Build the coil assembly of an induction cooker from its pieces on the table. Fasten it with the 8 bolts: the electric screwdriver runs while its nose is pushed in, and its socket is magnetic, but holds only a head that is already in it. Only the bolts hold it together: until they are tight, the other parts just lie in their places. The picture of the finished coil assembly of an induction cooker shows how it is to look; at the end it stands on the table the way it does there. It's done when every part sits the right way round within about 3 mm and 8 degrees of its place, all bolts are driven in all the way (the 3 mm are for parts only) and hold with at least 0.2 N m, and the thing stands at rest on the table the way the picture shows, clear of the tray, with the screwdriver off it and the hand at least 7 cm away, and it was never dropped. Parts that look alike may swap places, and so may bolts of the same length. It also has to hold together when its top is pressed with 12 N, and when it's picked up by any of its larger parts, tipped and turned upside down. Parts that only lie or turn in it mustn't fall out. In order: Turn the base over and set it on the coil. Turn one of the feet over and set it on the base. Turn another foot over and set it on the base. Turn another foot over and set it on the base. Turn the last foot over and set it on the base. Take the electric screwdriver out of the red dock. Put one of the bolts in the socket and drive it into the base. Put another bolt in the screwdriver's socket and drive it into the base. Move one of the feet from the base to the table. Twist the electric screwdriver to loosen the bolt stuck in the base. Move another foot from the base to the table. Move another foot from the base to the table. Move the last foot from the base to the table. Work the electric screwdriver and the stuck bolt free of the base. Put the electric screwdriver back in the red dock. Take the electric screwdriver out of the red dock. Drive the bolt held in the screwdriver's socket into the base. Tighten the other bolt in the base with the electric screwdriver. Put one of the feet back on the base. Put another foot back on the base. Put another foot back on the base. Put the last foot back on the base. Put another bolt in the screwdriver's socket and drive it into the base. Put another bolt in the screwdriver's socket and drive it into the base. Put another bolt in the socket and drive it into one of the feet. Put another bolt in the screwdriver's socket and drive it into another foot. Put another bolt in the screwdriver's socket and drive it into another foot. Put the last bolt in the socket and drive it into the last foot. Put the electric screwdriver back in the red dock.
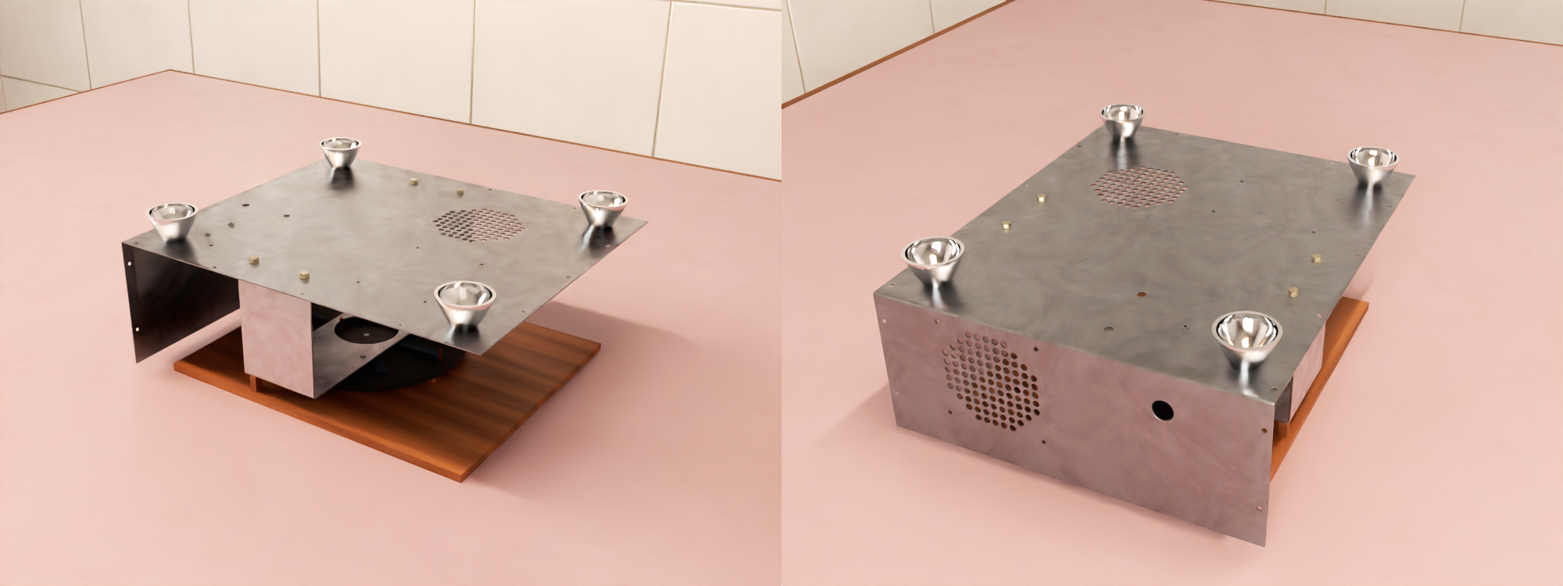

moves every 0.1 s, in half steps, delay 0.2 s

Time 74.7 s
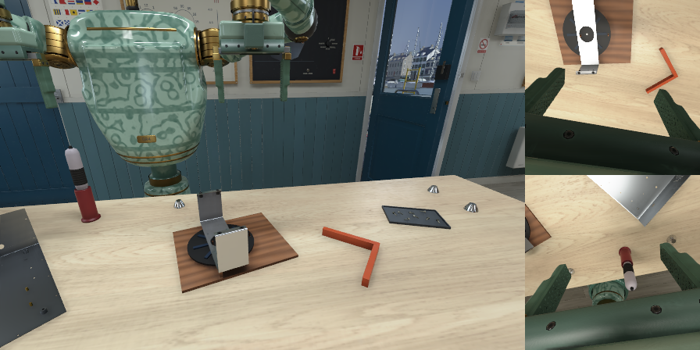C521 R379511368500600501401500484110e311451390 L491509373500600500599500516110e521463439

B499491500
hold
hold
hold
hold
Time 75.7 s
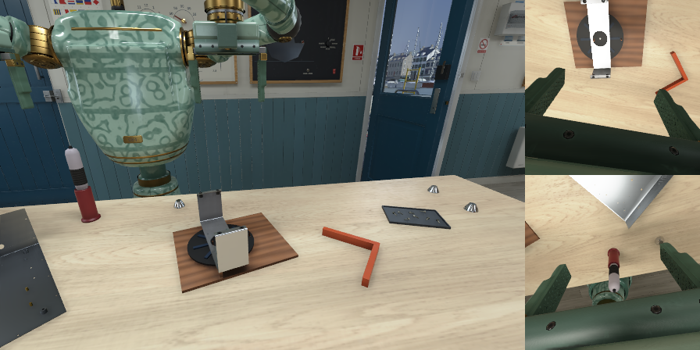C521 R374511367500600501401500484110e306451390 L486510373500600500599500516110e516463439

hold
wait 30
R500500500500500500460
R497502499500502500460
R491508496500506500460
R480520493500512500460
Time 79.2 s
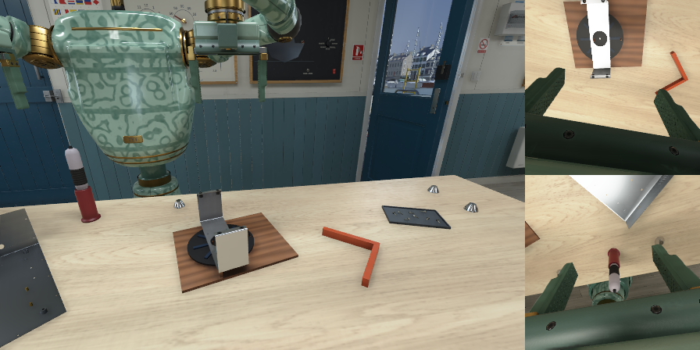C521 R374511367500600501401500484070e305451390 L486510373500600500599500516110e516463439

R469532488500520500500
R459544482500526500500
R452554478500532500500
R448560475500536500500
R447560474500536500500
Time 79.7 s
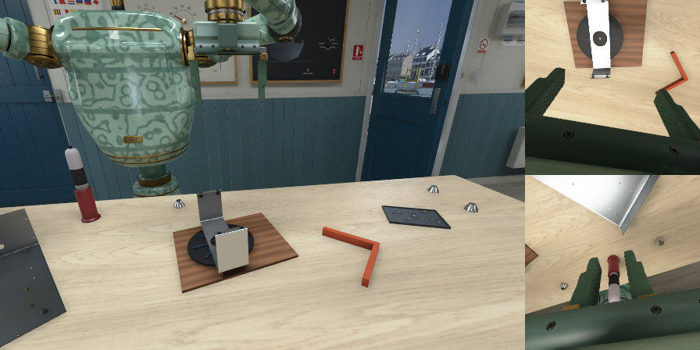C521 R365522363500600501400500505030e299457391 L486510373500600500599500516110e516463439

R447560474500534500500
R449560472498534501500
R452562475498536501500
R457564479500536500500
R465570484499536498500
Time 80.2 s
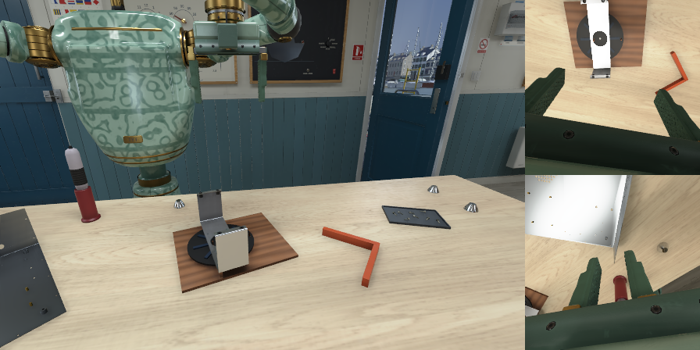C521 R351539355500600501408500539030e292467393 L486510373500600500599500516110e516463439

R470574485497534499500
R478570487498530501500
R483566491500524500500
R489552497500514500500
R496536500
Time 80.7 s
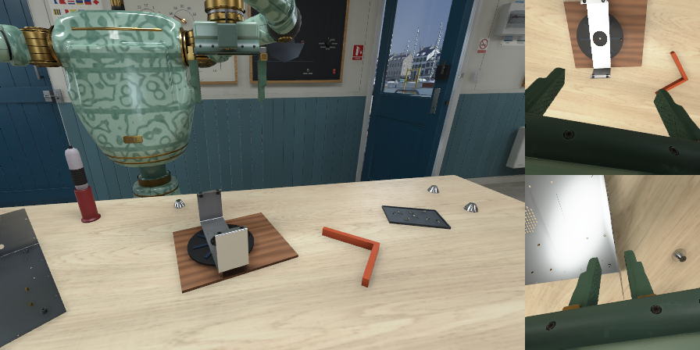C521 R343560351501600502424499565030e290479393 L486510373500600500599500516110e516463439

R498520501
hold
hold
hold
hold
hold
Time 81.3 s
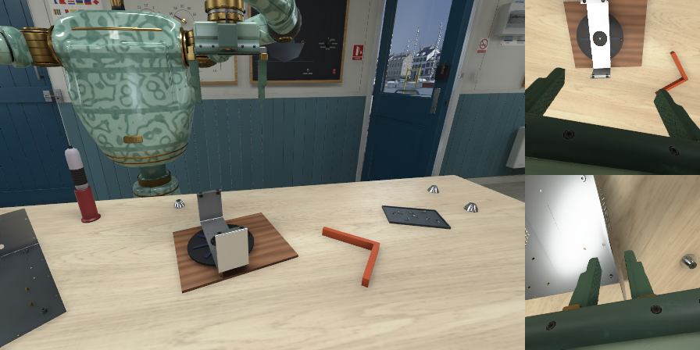C521 R343564351501600501425500566030e291481393 L486510373500600500599500516110e516463439

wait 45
R501500502
R501508502
R501520502
R500534500
R500548500499502498500
R501554502
R501552502
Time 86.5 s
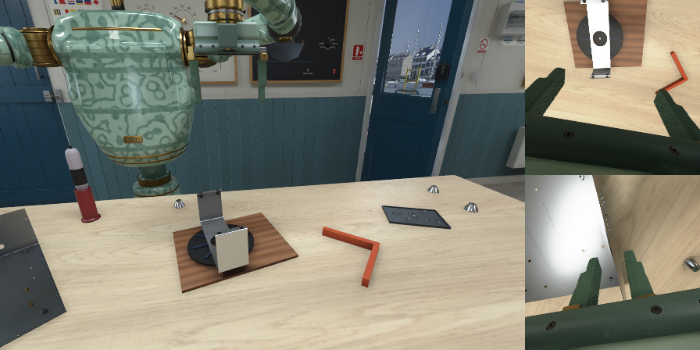C521 R343571351501600501425500566030e293486393 L486510373500600500599500516110e516463439

R498542501
R498528501
R501514502
R501504502498500501470
hold
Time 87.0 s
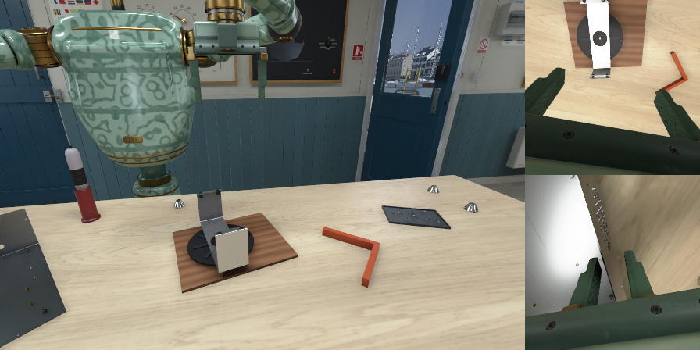C521 R343581351501600501425500567030e295492393 L486510373500600500599500516110e516463439

R500498500
hold
hold
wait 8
R501488497
R502474496499502498500 L500500500500500500460
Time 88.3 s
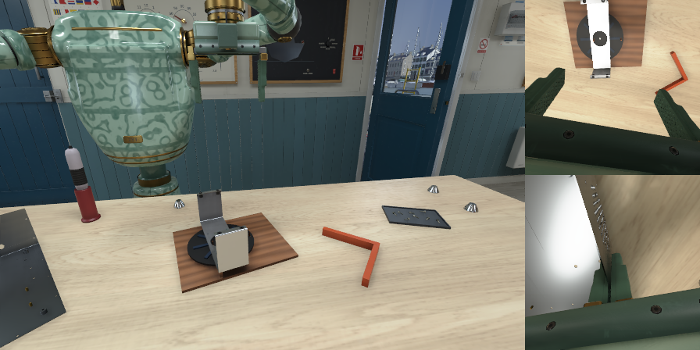C521 R343582351500600501425500566001e295492393 L486510373500600500599500516110e516463439

R504458495498508497500 L494498501497500502460
R505446497494514494500 L487498501494502506460
R509446495492522491500 L473496498489504509460
R513452495490528487500 L460496491482506513500
R515458494490532487500 L449496489478508518500
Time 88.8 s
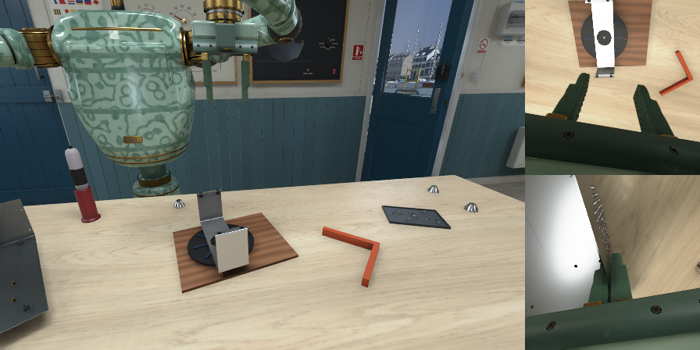C521 R345571350503600499435503576001e293487393 L482509372495600493599506514030e517464439

R516458492492532486500 L442494488476508522500
R516458492492532486500 L439492488473508521500
R518460491491532485500 L440490485471508522500
R515460491492532484500 L441490487471508522500
R515460491494530485500 L439492488473508521500
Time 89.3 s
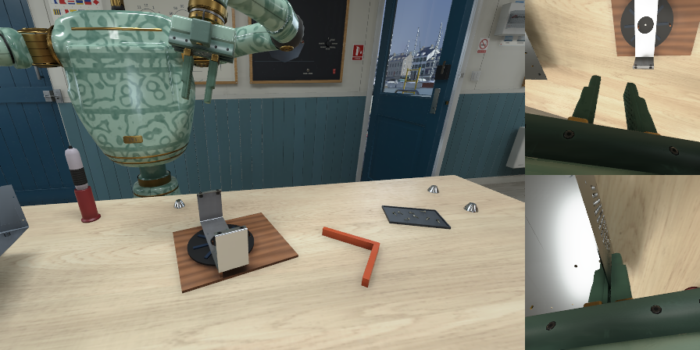C521 R349561348512599491465513593001e288484396 L466508367475592471596526502030e519469442

R515460491494530485500 L441490487472508519500
R516458492492532484500 L440488485470508520500
R516458492494530482500 L438488486470506520500
R516458492495530484500 L438488486469506518500
R516458492495530484500 L439490488469506518500
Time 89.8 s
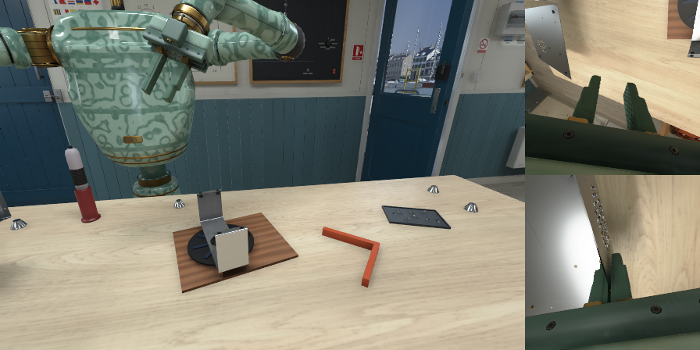C521 R353550345521596484498516599001e285483397 L449505363458576450590541486030e520476444

R517458490494530482500 L438490490469506518500
R518458491494530482500 L438490493467506520500
R516458492497530483500 L441490491467506520500
R516456492497528483500 L441490491469506518500
R515458491496528481500 L441490491468504517500
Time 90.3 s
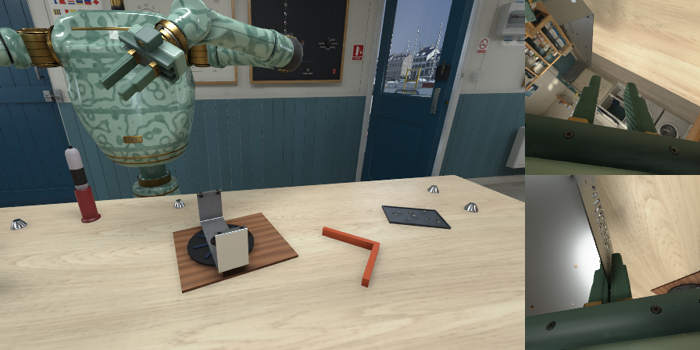C521 R357541343529593478528514595001e284483399 L434503360445553435582548469030e518485442

R514458492496530481500 L438488493468504517500
R512458493499528482500 L439484492469502518500
R514456492499526482500 L440484494469502518500
R516458492499528482500 L440484494468502517500
R518460491499528482500 L449488493470500516500
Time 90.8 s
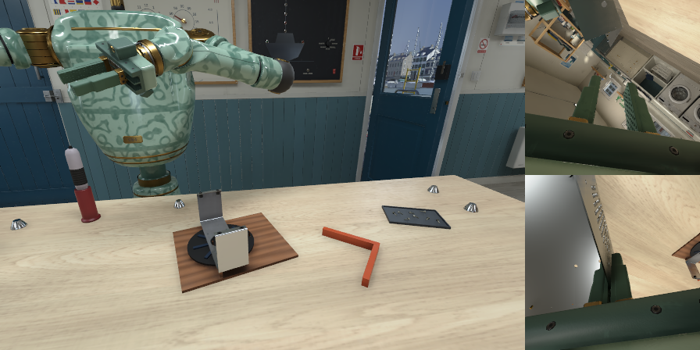C521 R361531341537588471557503582001e282483400 L417500357436523427573549452030e510501438

R517460490500526481500 L458492492473500514500
R515458491500526481500 L472496496482500509500
R514456492500526481500 L483496499490498506500
R515456494502526480500 L492498502
R514456492502526480500 L498498504498500501500
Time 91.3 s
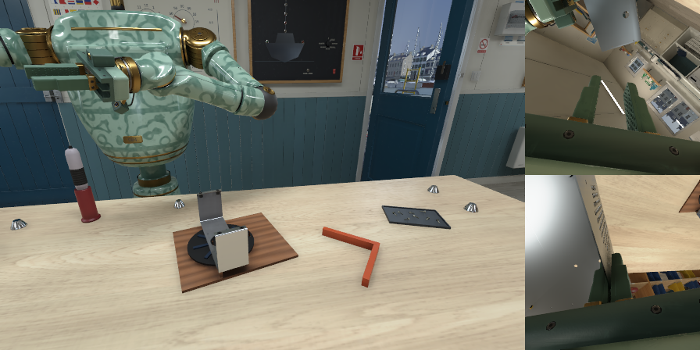C521 R366520338545582464577485563001e282483400 L407498355435501424568546442030e499517437

R514458492502526480500
R515460494502524480500
R515458494504524479500
R516456492505524481500
R516456492505522481500
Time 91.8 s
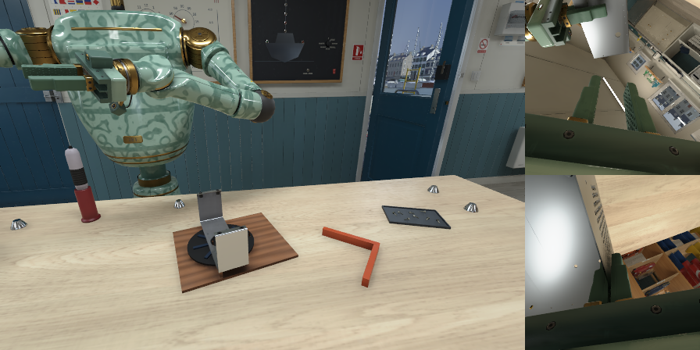C521 R370510336552574458584463539001e283484399 L406498355435501424568545442030e499517437

R515456494506522478500
R512458493506522478500
R510460494506522478500
R510458494507522477500
R511458496508520479500
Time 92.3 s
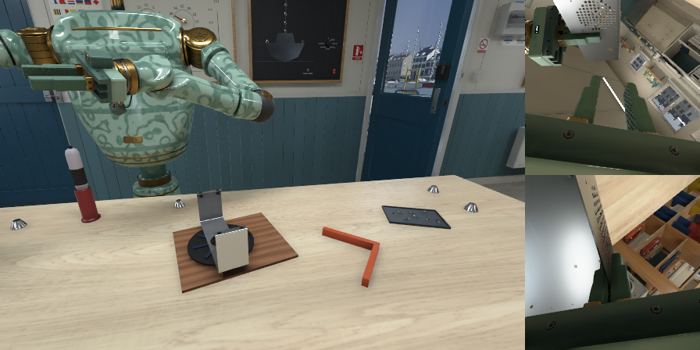C521 R375498333559565451578438512001e285485398 L406498355435501424568545442030e499517437

R513458495508520479500
R515456494509520476500
R512456493509518476500
R512458493511518475500
R513458495511518475500
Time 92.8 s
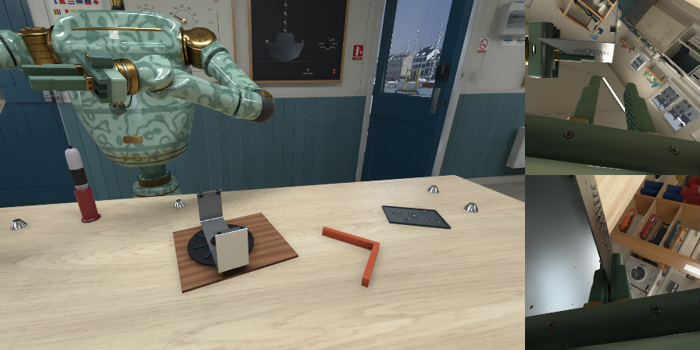C521 R378487331564556447560421490001e288486396 L406498355435501424568545442030e499517437

R513458495511518475500e509496492
R511460496510516478500
R509464499509512480500
R507472500507508484500
R505482501504506491500
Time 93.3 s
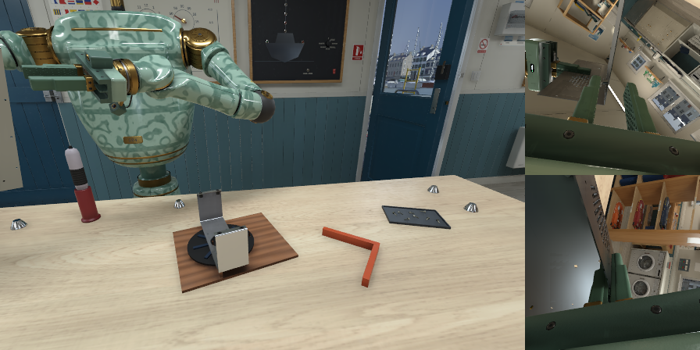C521 R382478329568547443538412472001e291487394 L406498355435501424568546442030e499518437

hold
hold
R499496503
R499494503500500500500
hold
R499496503
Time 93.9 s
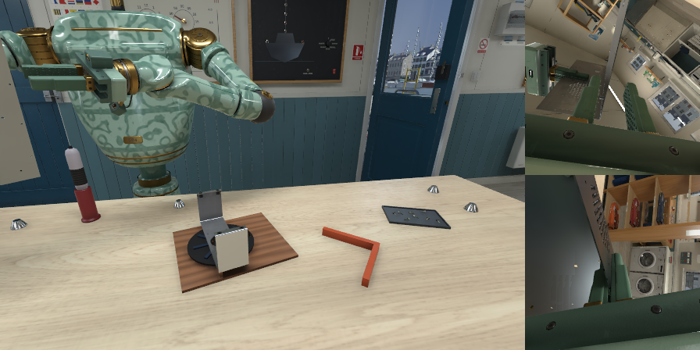C521 R382477329568546442535411470001e292487394 L406498355435501424568545442030e499518437

hold
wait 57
L497498499
L489498490
L478498478
L465496465
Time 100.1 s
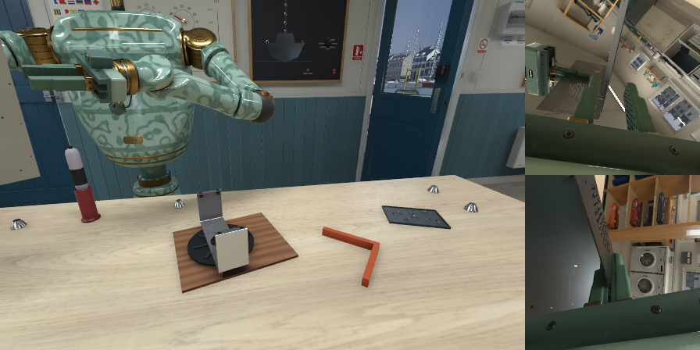C521 R382477329568546443535411470001e292487394 L405498354435501424568546442030e498518436

L457496456498498501500
L456498454
L458498457
L467496468
L479496480
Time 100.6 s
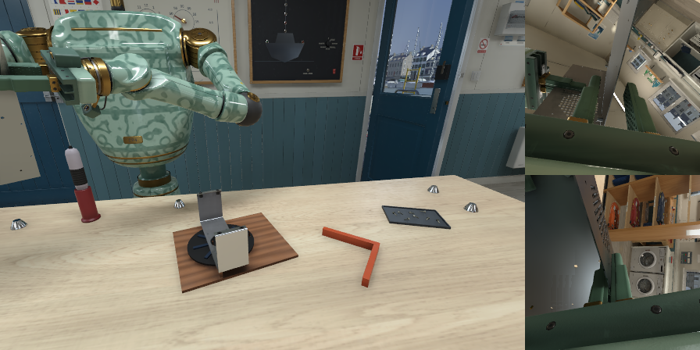C521 R382477329568546443535411470001e292487394 L396498343435500424568546442030e485518426

L490498492
L498498501500500500470
hold
L501498502
hold
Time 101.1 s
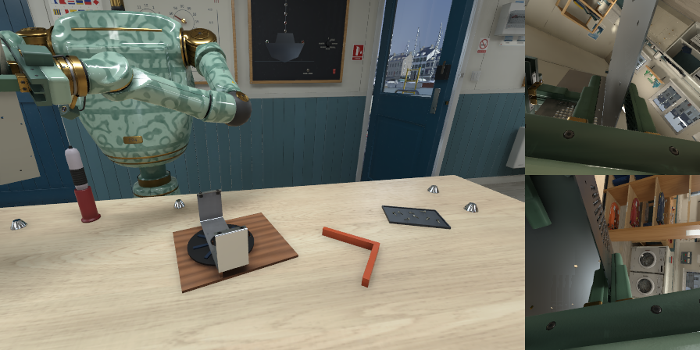C521 R382477329568546442535411470001e292487394 L392497339435500424568546442001e482517423

hold
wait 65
R499498503500500500525
hold
hold
hold
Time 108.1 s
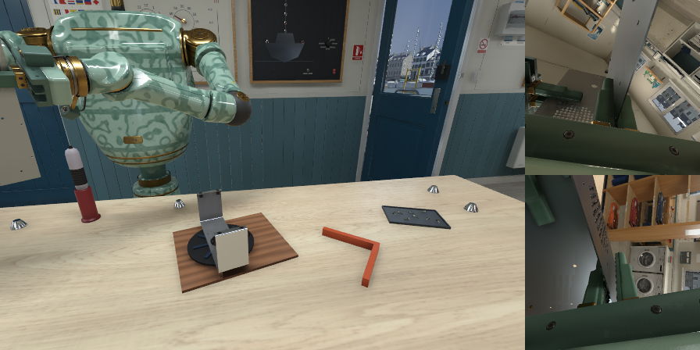C521 R382476329568545442534411470026e292487394 L392498338435501424568545443001e483517423

R499498505
R493494511
R482486520
R465478530
R453470538 L500492504497498502500
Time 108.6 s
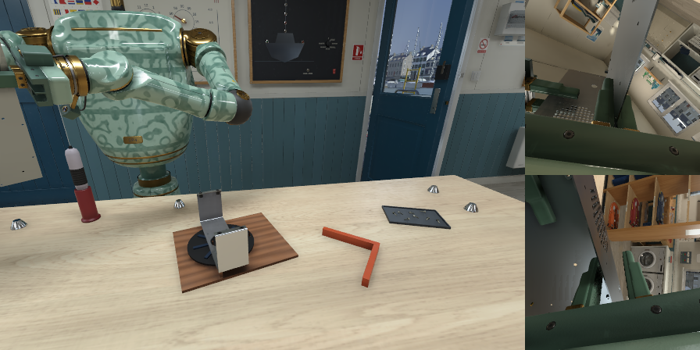C521 R380475331568546442534411470026e290487395 L392498338435502424568545443001e483517423

R455462538 L506488506495496499500
R467454531 L512482509490494494500
R487444517 L523474512485490490500
R499446505 L531474517484488484500
R503458501 L537474520480486479500
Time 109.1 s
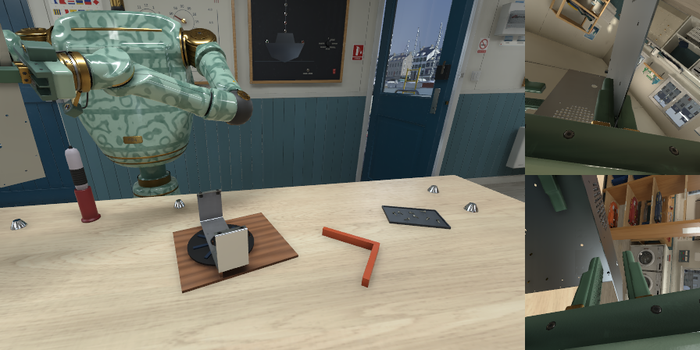C521 R370464338568546442534411470026e282481399 L395495340440502420574537444001e484517424

R501474502 L538478521479484477500
L539486523479482477500
R499496503 L539494523479484477500
R501498502 L539502523481484476500
L542510524482484474500
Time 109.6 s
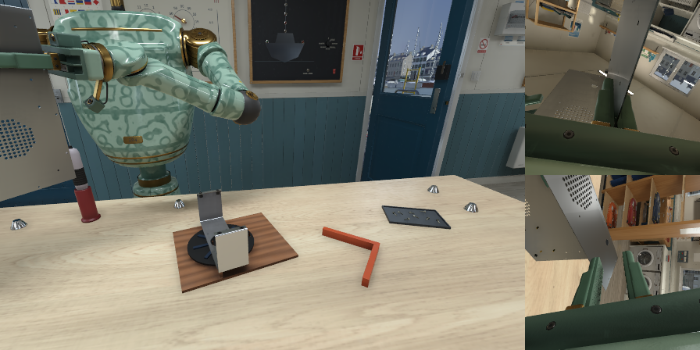C521 R371458338568546442535411470026e284478398 L405492346453502412588508453001e490518428

L542520524484484473500e525510530
L541526522485484474500
L537530520485484474500
L538532521485484472500
L539534523489484469500
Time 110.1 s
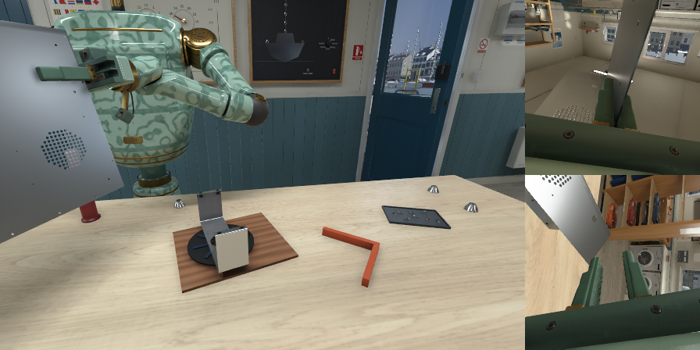C521 R371458338568546442535411470026e284478398 L418500352470501405592474471001e495521436

L542534524490482471500e520508533
L542534524490482471500
L541536526490484468500
L540536527493484469500
L541534529493482469500
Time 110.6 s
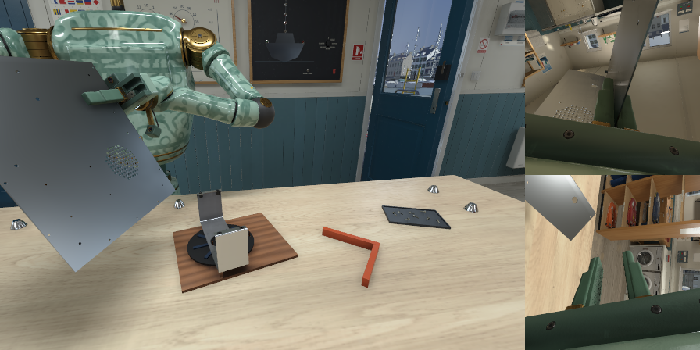C521 R371458338568546442535411470026e284478398 L428509358485501401585448487001e500523445

L543536525493482469500
L543538525495484468500e516500527
L540538525497484467500
L538536524497484467500
L534536522497484467500
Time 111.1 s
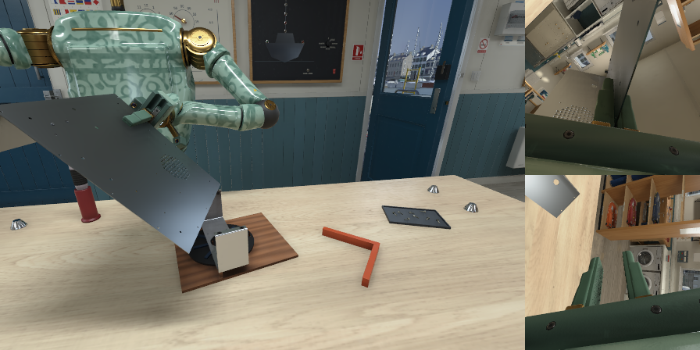C521 R371458338568546442535411470026e284478398 L441522366503501400564423501001e503525453

L533538520499482468500
L535542519501482467500
L535544519501484467500
L531542521502484468500e498506513
L528544523505484469500
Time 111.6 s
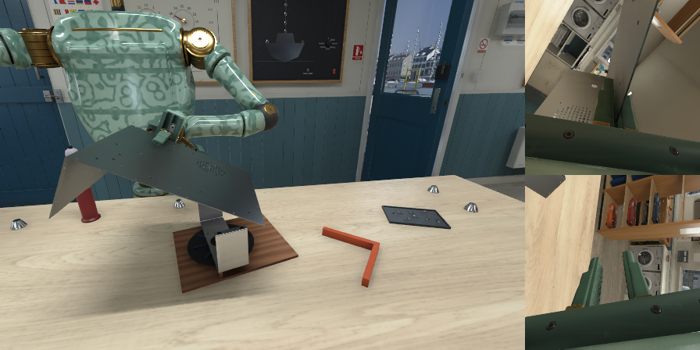C521 R371458338568546442535411470026e284478398 L451534371520500402536407507001e503528459

L527544521507484468500
L526546520507484468500
L522546517505484469500
L520548514505486474500
L516552511505490481500e486512504
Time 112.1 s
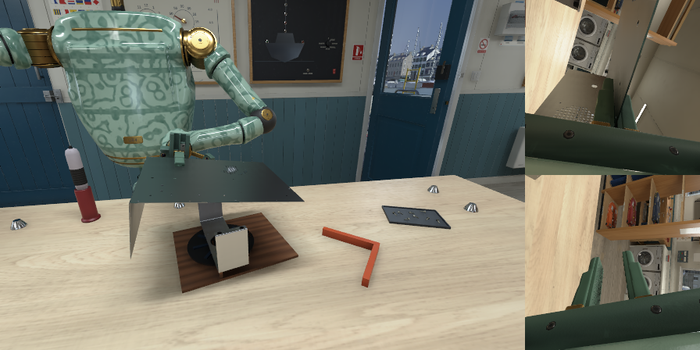C521 R371458338568546442535411470026e284478398 L457546376535500406510401503001e500532463

L511550507503496486500
L505538504
L499524503498500497500
L498508501
hold
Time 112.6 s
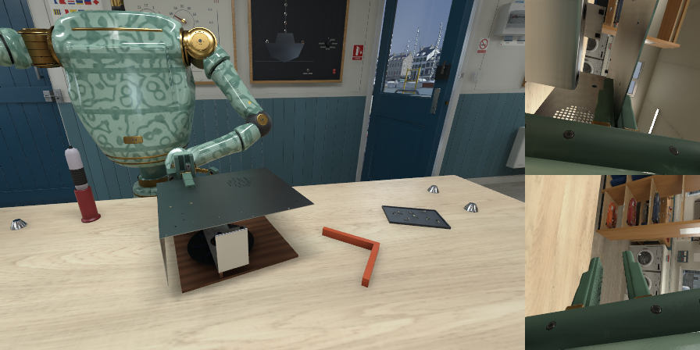C521 R371458338568546442535411470026e284478398 L460559378540501408501400499001e496535464

hold
L500494500497500495500
hold
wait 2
L499494503495500496500
hold
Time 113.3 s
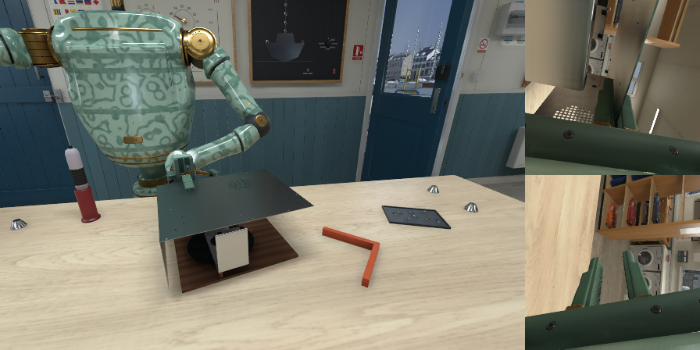C521 R371458338568546442535411470026e284478398 L460559378540500408500400499001e496535463

hold
L500496500
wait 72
L499498503
L500504500
L500512500
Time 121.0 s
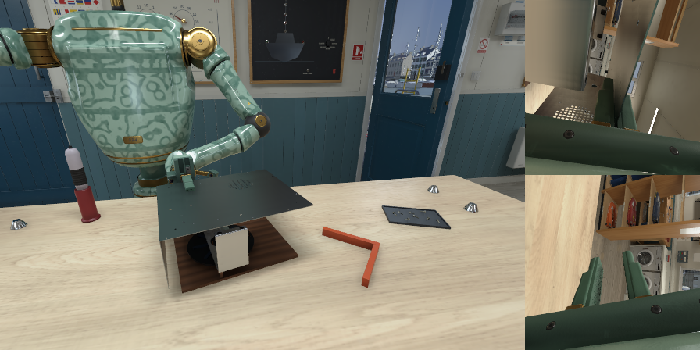C521 R371458338568546442535411470026e284478398 L460559378540500408499400500001e496535464

L498514501
L498516501
L498514501
L501512502
L501504502
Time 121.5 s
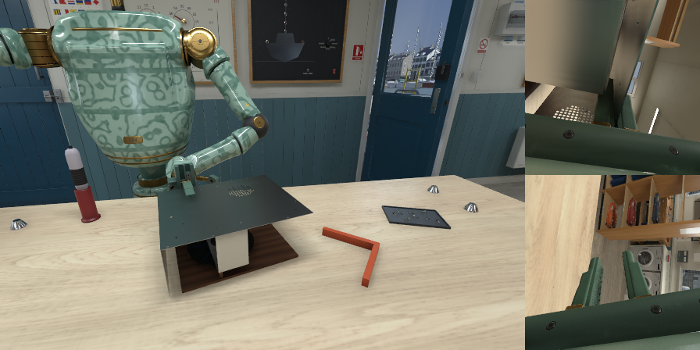C521 R371458338568546442535411470026e284478398 L460564377540499408499400500001e494536464

L499500503
hold
hold
L500496500
hold
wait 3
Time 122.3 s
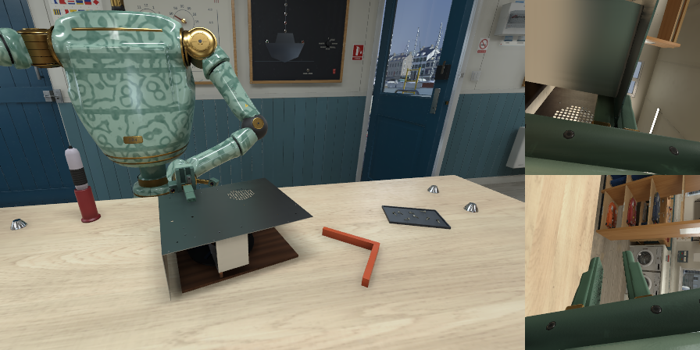C521 R371458338568546442535411470026e284478398 L460566377540500408499400500001e493537464

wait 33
L501498502500500500523
hold
hold
hold
L498498501
hold
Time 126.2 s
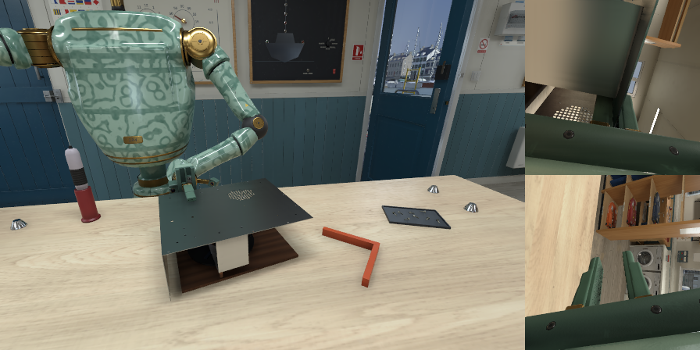C521 R371458338568546442535411470026e284478398 L460565378540500408499400500024e494537464

hold
hold
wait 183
R499498503500500500520 L499498503
R495492508499498503500 L494498510
R489484516500496507500 L488498523
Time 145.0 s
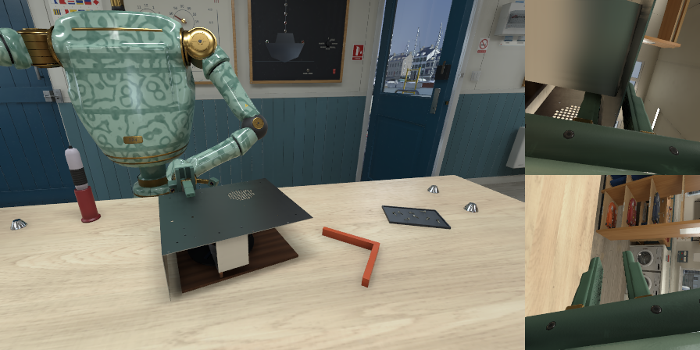C521 R371458338568546442535411470031e284477398 L460566378540500408499400500024e494537464

R480478528499494514500 L483498545
R473478540499492522500 L476498561
R468498547499488526500 L475498564
R466528548500486531500 L477500558
R469562542500486531500 L483500543e495506519
